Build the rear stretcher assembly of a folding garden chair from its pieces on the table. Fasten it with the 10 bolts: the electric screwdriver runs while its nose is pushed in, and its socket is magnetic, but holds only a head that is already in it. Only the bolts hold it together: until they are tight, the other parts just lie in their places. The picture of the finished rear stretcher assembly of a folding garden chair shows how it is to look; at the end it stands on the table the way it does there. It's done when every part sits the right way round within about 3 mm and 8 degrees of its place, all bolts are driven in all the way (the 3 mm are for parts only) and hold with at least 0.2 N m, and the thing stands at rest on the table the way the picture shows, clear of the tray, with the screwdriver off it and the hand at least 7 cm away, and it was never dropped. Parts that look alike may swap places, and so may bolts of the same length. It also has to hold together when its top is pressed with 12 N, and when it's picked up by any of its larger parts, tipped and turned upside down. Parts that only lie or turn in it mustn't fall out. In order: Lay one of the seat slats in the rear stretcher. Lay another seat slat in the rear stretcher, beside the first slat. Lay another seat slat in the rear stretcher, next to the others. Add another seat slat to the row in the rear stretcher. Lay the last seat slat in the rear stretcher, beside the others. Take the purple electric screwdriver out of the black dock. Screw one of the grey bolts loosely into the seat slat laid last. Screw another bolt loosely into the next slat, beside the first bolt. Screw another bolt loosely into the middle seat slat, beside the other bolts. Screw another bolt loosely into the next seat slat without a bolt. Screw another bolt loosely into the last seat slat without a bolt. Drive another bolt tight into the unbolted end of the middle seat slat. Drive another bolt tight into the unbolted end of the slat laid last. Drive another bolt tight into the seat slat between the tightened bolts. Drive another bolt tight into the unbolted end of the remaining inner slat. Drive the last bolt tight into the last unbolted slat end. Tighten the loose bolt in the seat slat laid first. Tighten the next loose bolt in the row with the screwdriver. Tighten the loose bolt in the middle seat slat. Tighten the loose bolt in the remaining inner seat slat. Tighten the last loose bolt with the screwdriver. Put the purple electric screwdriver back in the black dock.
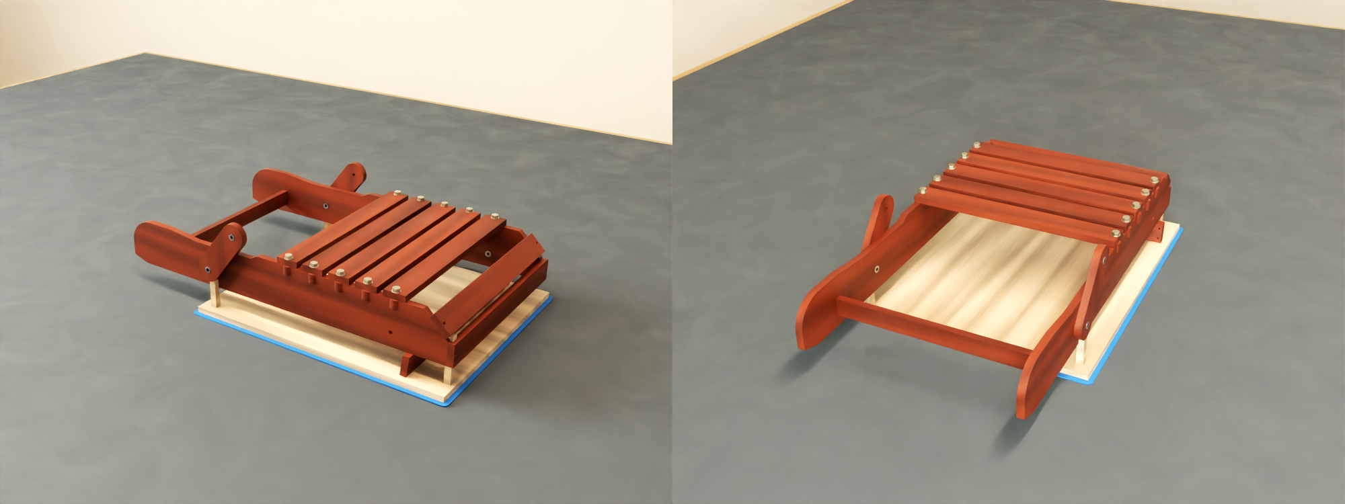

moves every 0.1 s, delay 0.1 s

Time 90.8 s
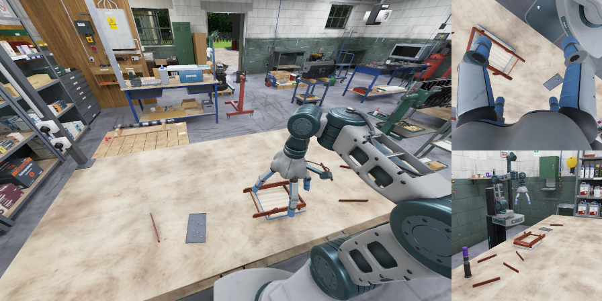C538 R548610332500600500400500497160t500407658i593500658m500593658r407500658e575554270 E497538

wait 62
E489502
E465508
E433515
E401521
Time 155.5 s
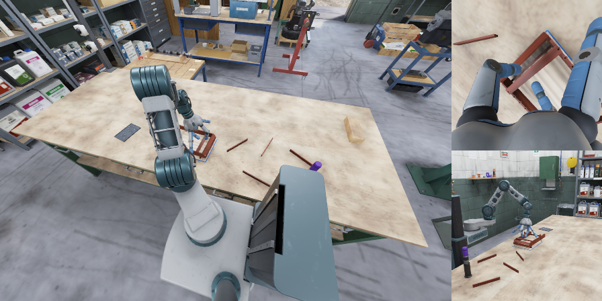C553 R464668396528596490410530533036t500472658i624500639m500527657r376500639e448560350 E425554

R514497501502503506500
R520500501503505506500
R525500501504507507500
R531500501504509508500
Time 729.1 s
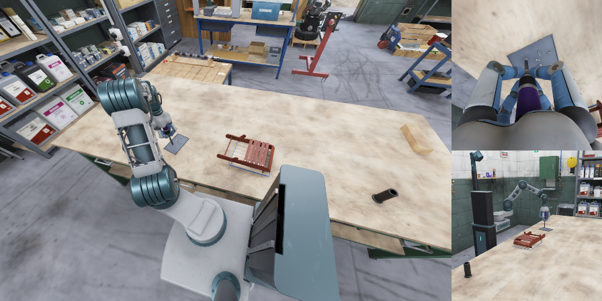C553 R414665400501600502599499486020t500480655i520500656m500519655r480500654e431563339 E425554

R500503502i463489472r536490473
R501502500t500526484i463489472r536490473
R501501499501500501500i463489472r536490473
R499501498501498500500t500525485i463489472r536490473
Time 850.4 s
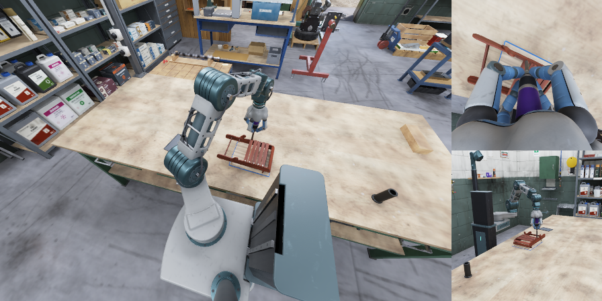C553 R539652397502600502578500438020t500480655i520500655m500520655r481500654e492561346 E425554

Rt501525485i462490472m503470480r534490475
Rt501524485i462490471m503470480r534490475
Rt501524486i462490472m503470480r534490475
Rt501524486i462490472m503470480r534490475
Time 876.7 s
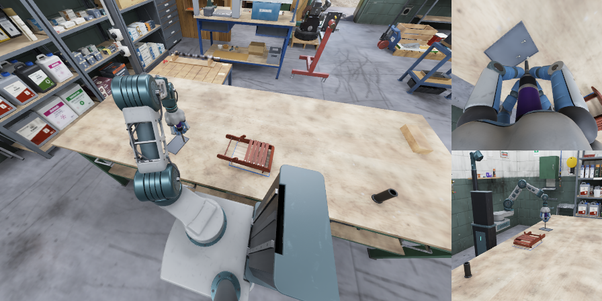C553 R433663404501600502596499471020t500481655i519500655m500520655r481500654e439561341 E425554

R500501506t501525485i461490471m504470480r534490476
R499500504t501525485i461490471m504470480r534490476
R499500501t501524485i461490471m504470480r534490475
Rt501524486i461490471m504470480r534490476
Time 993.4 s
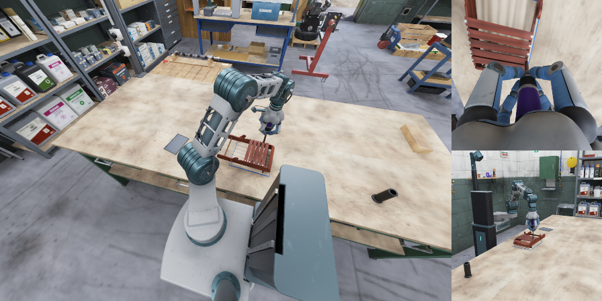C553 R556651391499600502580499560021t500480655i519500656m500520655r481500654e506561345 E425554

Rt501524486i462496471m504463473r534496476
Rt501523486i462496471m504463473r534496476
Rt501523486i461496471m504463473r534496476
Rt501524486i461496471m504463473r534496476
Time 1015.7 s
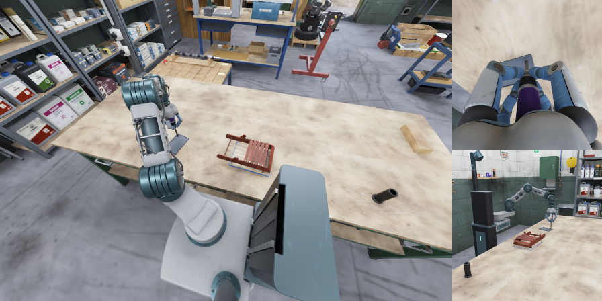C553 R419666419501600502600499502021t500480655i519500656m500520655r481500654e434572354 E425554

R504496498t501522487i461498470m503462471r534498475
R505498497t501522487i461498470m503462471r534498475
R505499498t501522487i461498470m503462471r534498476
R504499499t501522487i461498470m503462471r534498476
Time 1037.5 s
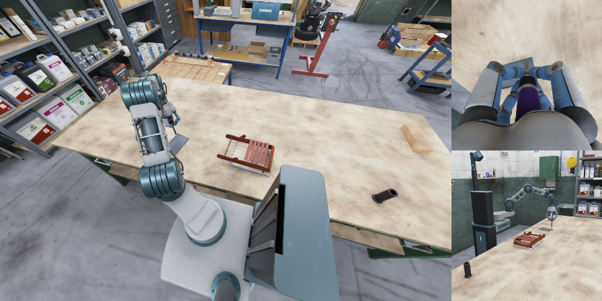C553 R416664421501600502600499502021t500480656i519500656m500520655r481500654e433573354 E425554

Ri462499470m502462472r535499475
Ri462499470m502462472r535499475
Ri462499470m502462472r535499475
Ri462499470m502462472r535499475
Ri462499470m502462472r535499475
Ri462499470m502462472r535499475
Ri462499470m502462472r535499475
Ri462499470m502462472r535499475
Ri462499470m502462472r535499475
Ri462499470m502462472r535499475
Ri462499470m502462472r535499475
Ri462499470m502462472r535499475
Ri462499470m502462472r535499475
Ri462499470m502462472r535499475
Ri462499470m502462472r535499475
R500498501i462499470m502462472r535499475
Ri462499470m502462472r535499475
R500499500i462499470m502462472r535499475
Ri462499470m502462472r535499475
Ri462499470m502462472r535499475
Ri462499470m502462472r535499475
Ri462499470m502462472r535499475
Ri462499470m502462472r535499475
Ri462499470m502462472r535499475
Ri462499470m502462472r535499475
R500499499i462499470m502462472r535499475
Ri462499470m502462472r535499475
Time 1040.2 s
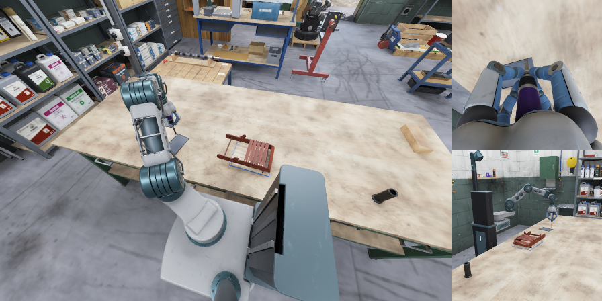C553 R416664421501600502600499502021t500480656i519500656m500520655r481500654e433573354 E425554

Ri462499470m502462472r535499475
Ri462499470m502462472r535499475
Ri462499470m502462472r535499475
Ri462499470m502462472r535499475
Ri462499470m502462472r535499475
Ri462499470m502462472r535499475
Ri462499470m502462472r535499475
Ri462499470m502462472r535499475
Ri462499470m502462472r535499475
Ri462499470m502462472r535499475
Ri462499470m502462472r535499475
Ri462499470m502462472r535499475
Ri462499470m502462472r535499475
Ri462499470m502462472r535499475
Ri462499470m502462472r535499475
Ri462499470m502462472r535499475
Ri462499470m502462472r535499475
Ri462499470m502462472r535499475
R500502500i462499470m502462472r535499475
R500504501500498501500i462499470m502462472r535499475
R500502500500481501500i462499470m502462472r535499475
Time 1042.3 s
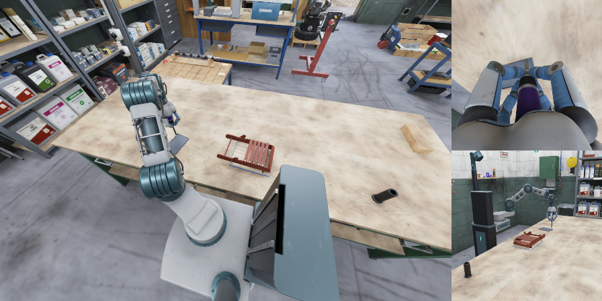C553 R416664421501600503600499503021t500480656i519500656m500520655r481500654e433573354 E425554

R501500500500461500500i462499470m502462472r535499475
R501500499500450500500i462499470m502462472r535499475
R501498499500453500500i462499471m502462473r535499475
R500498499500487500500i462499471m502462473r535499475
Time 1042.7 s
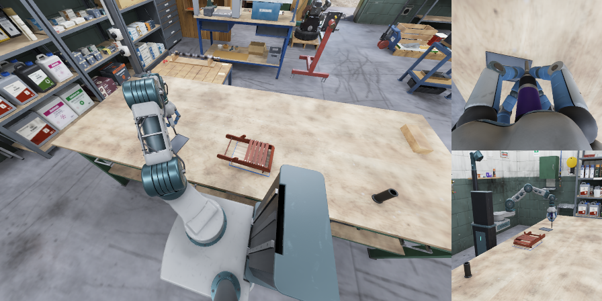C553 R416665421499600502583500556021t500480656i519500656m500520655r481500654e434572355 E425554

R499499500500527500500i462499471m502462473r535499475
R499499500500547500500i462499470m502462472r535499475
R500498500500549500500i462499470m502462472r535499475
R500500500500533500500m502462472r535499475
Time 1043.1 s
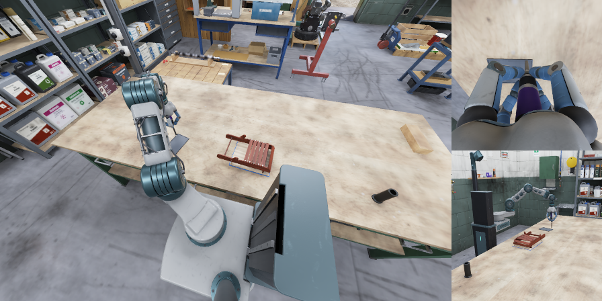C553 R416665421500600502598500522021t500480656i519500656m500520655r481500654e434572355 E425554

Ri462499471m502462473r535499475
R500500500i462499471m502462473r535499475
Ri462499471m502462473r535499475
Ri462499471m502462473r535499475
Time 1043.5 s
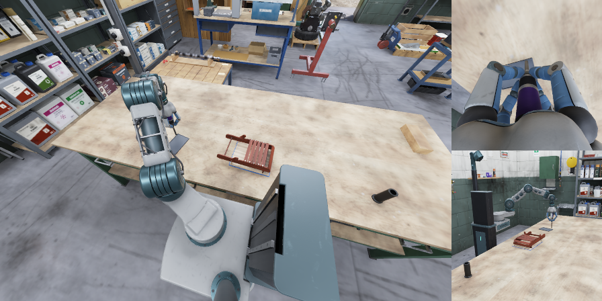C553 R416665421500600502600499502021t500480656i519500656m500520655r481500654e433573354 E425554

Ri462499471m502462473r535499475
Ri462499471m502462473r535499475
Ri462499471m502462473r535499475
Ri462499471m502462473r535499475
Ri462499471m502462473r535499475
Ri462499471m502462473r535499475
R500497500i462499471m502462473r535499475
R500494500i462499471m502462473r535499475
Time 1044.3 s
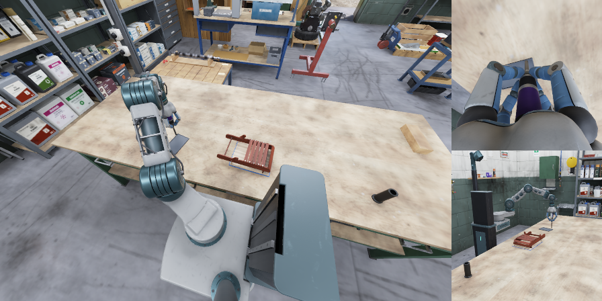C553 R416665421500600502600499503021t500480656i519500656m500520655r481500654e433573354 E425554

R500487500500501500500i462499471m502462473r535499475
R501481500i462499471m502462473r535499475
R501475500500502500500i462499471m502462473r535499475
R501469500500504500500i462499471m502462473r535499475
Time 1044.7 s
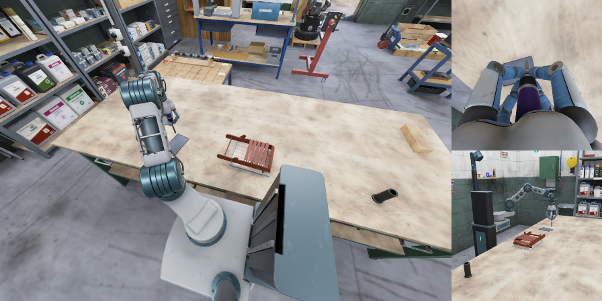C553 R416659421500600502600499502021t500480656i519500656m500520655r481500654e434571353 E425554

R503466499500505500500i462499471m502462473r535499475
R508467498500506500500i462499471m502462473r535499475
R515472498500507500500i462499471m502462473r535499475
R522478496500507500500i462499471m502462473r535499475
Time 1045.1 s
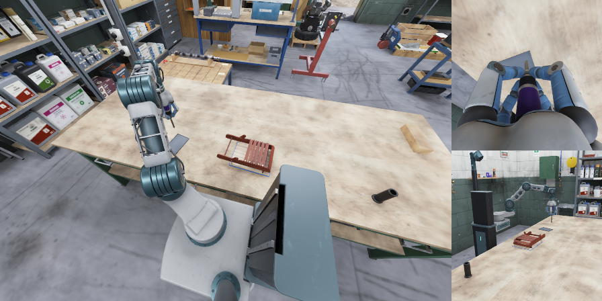C553 R418645420501600503600500493021t500480656i519500656m500520655r481500654e435567350 E425554

R529485494500508500500i462499471m502462473r535499475
R536491492500508500500i462499471m502462473r535499475
R543496491500509500500i462499471m502462473r535499475
R548498490500509500500i462499471m502462473r535499475
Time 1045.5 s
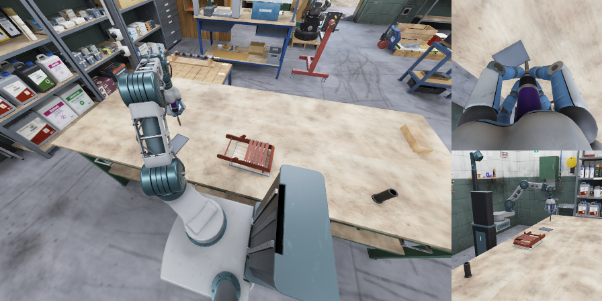C553 R432640417501600503598500482021t500480656i519500656m500520655r481500654e441562346 E425554

R551499490499509499500i462499471m502462473r535499475
R552499490499510499500i462499471m502462473r535499475
R553499490500510500500i462499471m502462473r535499475
R554499489500510500500i462499471m502462473r535499475
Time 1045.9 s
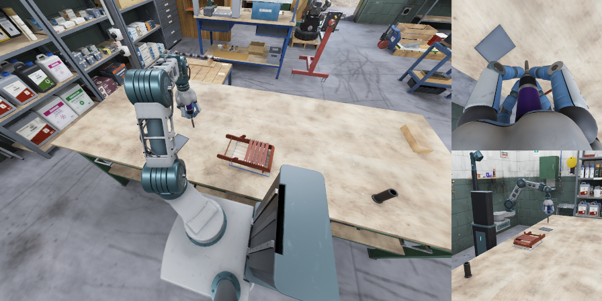C553 R454640413501600502595500468021t500480656i519500656m500520655r481500654e449558341 E425554

R553498489500511500500i462499471m502462473r535499475
R552498489500511500500i462499471m502462473r535499475
R551498489500510499500t500522487i462499471m502462473r535499475
R551498489499510499500i462499471m502462473r535499475
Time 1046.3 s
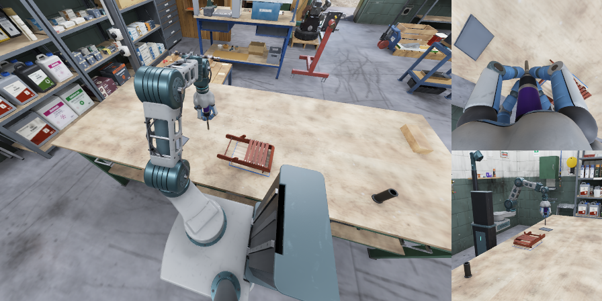C553 R476640408501600503588500453021t500480656i519500656m500520655r481500654e458555339 E425554

R550499489499511500500i462499471m502462473r535499475
R550500489500511500500i462499471m502462473r535499475
R550500489500510500500i462499471m502462473r535499475
R550500490500510499500i462499471m502462473r535499475e520505504
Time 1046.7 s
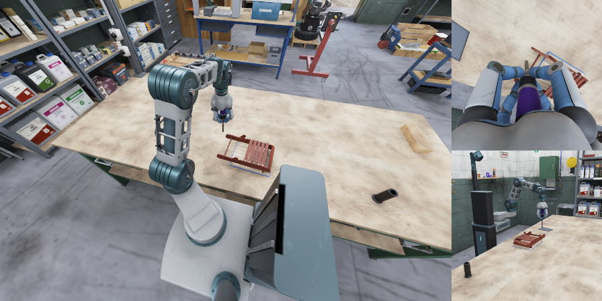C553 R498640402501600502580500440021t500480655i519500656m500520655r481500654e466555338 E425554

R552499490500510499500i462499471m502462473r535499475
R551498488500510500500i462499471m502462473r535499475
R552498487500509500500i462499471m502462473r535499475
R551500487500509500500i462499471m502462473r535499475
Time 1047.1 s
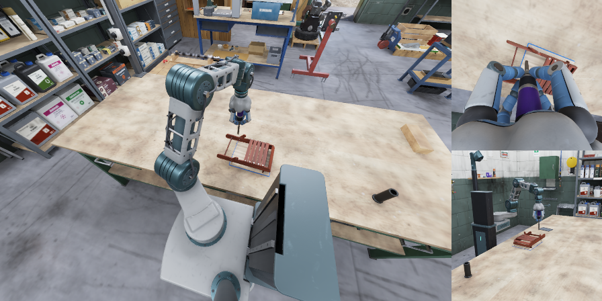C553 R520639397502600502570500429021t500480655i519500656m500520655r481500654e476556340 E425554

R551500487500509499500i462499471m502462473r535499475
R551499488500508499500i462499471m502462473r535499475
R549499489500507500500i462499471m502462473r535499475
R546500491500507500500i462499471m502462473r535499475
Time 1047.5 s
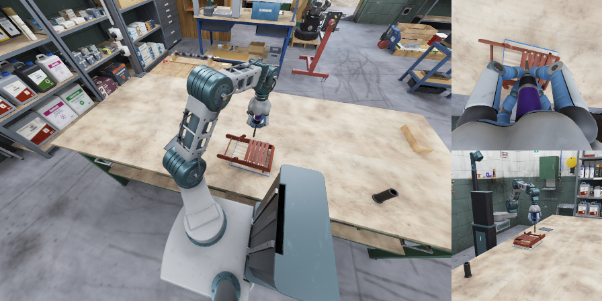C553 R542639392502600501561500421021t500480655i519500656m500520655r481500654e488558342 E425554

R541501492500506499500i462499471m502462473r535499475
R533503493500505499500i462499471m502462473r535499475
R525506494501504500500i462499471m502462473r535499475
R517509496501503500500i462499471m502462473r535499475
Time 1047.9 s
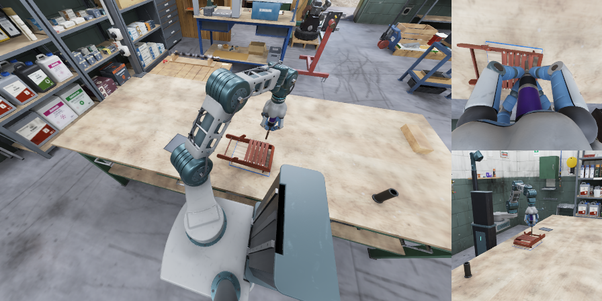C553 R558641388502600501554499416021t500480655i519500656m500520655r481500654e500561344 E425554

R509509498i462499471m502462473r535499475
R503508499500501499500i462499471m502462473r535499475
R501506500i462499471m502462473r535499475
Ri462499471m502462473r535499475
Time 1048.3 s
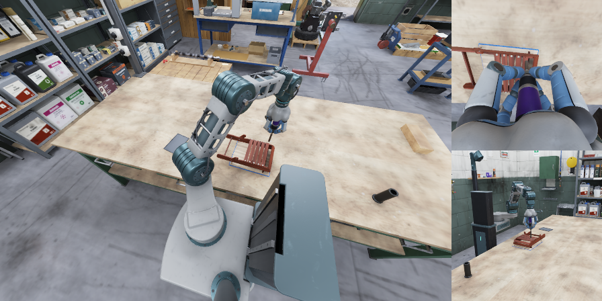C553 R562645387503600501552500414021t500480655i519500656m500520655r481500654e504563344 E425554

R499500500i462499471m502462473r535499475
Ri462499471m502462473r535499475
Ri462499471m502462473r535499475
Ri462499471m502462473r535499475
Ri462499471m502462473r535499475
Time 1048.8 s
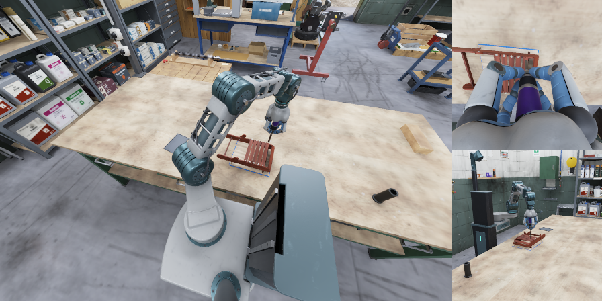C553 R562645388503600501552500414021t500480655i519500656m500520655r481500654e504563344 E425554

Ri462499471m502462473r535499475
Ri462499471m502462473r535499475
Ri462499471m502462473r535499475
Ri462499471m502462473r535499475
Ri462499471m502462473r535499475
Ri462499471m502462473r535499475
Ri462499471m502462473r535499475
Ri462499471m502462473r535499475
Ri462499471m502462473r535499475
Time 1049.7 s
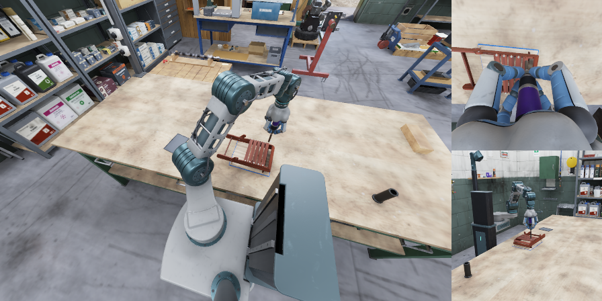C553 R562645388503600501552500414021t500480655i519500656m500520655r481500654e504563344 E425554

Ri462499471m502462473r535499475
Ri462499471m502462473r535499475
Ri462499471m502462473r535499475
Ri462499471m502462473r535499475
Ri462499471m502462473r535499475
Ri462499471m502462473r535499475
Ri462499471m502462473r535499475
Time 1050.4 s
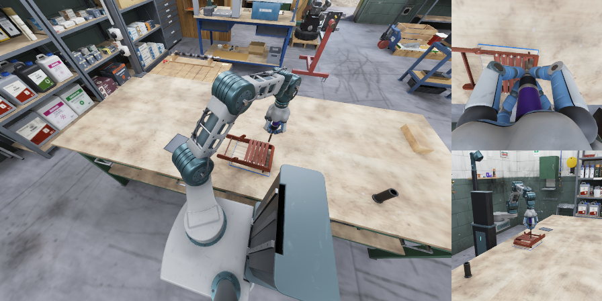C553 R562645388503600501552500414021t500480655i519500656m500520655r481500654e504563344 E425554

Ri462499471m502462473r535499475
Ri462499471m502462473r535499475
Ri462499471m502462473r535499475
Ri462499471m502462473r535499475
Ri462499471m502462473r535499475
Ri462499471m502462473r535499475
Ri462499471m502462473r535499475
Ri462499471m502462473r535499475
Rm502462473r535499475
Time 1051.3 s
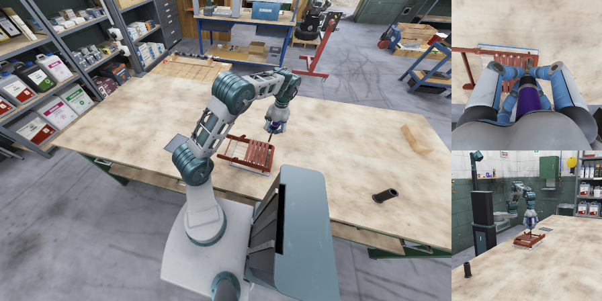C553 R562645388503600501552500414021t500480655i519500656m500520655r481500654e504563344 E425554

Rm502462473r535499475
Rm502462473r535499475
Rm502462473r535499475
Rm502462473r535499475
Rm502462473r535499475
R500500501m502462473r535499475
R500503503500500501500m502462473r535499475
